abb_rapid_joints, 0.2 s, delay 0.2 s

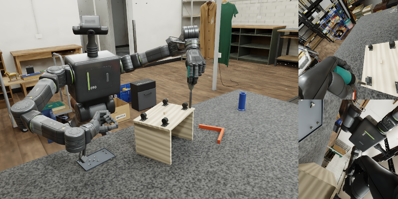R joints 83 40 -80 66 -13 93 -2, 517 -105 166, 15 99 -7, -99 16 4, 1, tips 18 35 106, 18 59 108, 6 43 74, -10 40 66, -21 39 60. L joints 122 43 -90 74 101 -72 3, 621 226 304, -1 -1 -100, -87 50 0, 29, tips 15 -21 124, 24 -64 126, 7 -65 125, -10 -40 59, -22 -40 53. Torso joints 186. Base. Camera 1336 -492 600, -77 53 -35, 57 82 -4
T_ROB_R: MoveAbsJ [82.5,40.5,-79.8,65.9,-13.2,93.2,-1.9], vmax, fine, tool0;
T_ROB_R: g_MoveTo 1.3;
T_ROB_R: Set_thumb [17.7,34.8,106.1];
T_ROB_R: Set_index [18.3,59.1,107.9];
T_ROB_R: Set_middle [6.1,43.2,74.1];
T_ROB_R: Set_ring [-9.6,40.3,65.5];
T_ROB_R: Set_little [-21.4,39.3,59.7];
T_ROB_L: MoveAbsJ [122.2,43.1,-90.4,74.4,100.6,-72.3,3.4], vmax, fine, tool0;
T_ROB_L: g_MoveTo 29.1;
T_ROB_L: Set_thumb [15.0,-20.7,124.1];
T_ROB_L: Set_index [24.4,-64.4,125.6];
T_ROB_L: Set_middle [6.8,-65.2,125.1];
T_ROB_L: Set_ring [-10.1,-40.3,59.2];
T_ROB_L: Set_little [-21.6,-40.3,52.8];
Set_torso [185.9];
Set_base [0.0,0.0,0.0];

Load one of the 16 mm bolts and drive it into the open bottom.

T_ROB_R: MoveAbsJ [82.5,40.6,-79.8,66.2,-13.2,93.0,-1.9], vmax, fine, tool0;
T_ROB_R: g_MoveTo 1.2;
T_ROB_R: Set_thumb [17.8,34.9,106.1];
T_ROB_R: Set_index [18.3,59.6,108.1];
T_ROB_R: Set_middle [6.1,43.2,74.2];
T_ROB_R: Set_ring [-9.6,40.3,65.6];
T_ROB_R: Set_little [-21.5,39.6,59.3];
T_ROB_L: MoveAbsJ [122.6,43.0,-90.2,74.2,100.6,-72.7,3.3], vmax, fine, tool0;
T_ROB_L: g_MoveTo 14.1;
T_ROB_L: Set_thumb [17.4,-47.9,116.0];
T_ROB_L: Set_index [21.8,-50.4,121.1];
T_ROB_L: Set_middle [6.0,-52.3,119.7];
T_ROB_L: Set_ring [-10.0,-40.8,56.9];
T_ROB_L: Set_little [-21.6,-41.3,50.8];
Set_base [0.0,-0.1,0.0];
